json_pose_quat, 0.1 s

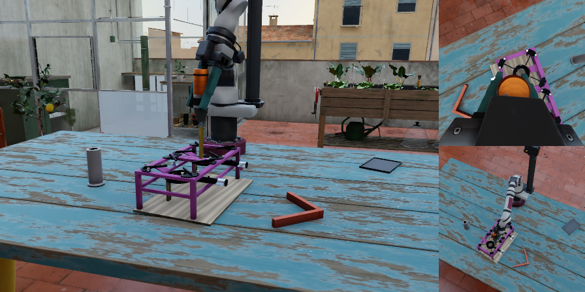R 542 75 257, 36 -24 -90, -53 -85 1, 34. Camera 1343 339 364, -94 -25 -24, -26 97 1
{"arm": {"position": [0.542, 0.075, 0.257], "rotation": [0.067, 0.938, -0.268, 0.210], "gripper": 0.034}}

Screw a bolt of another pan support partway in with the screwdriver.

{"arm": {"position": [0.577, 0.078, 0.257], "rotation": [0.049, 0.953, -0.205, 0.218], "gripper": 0.000}}
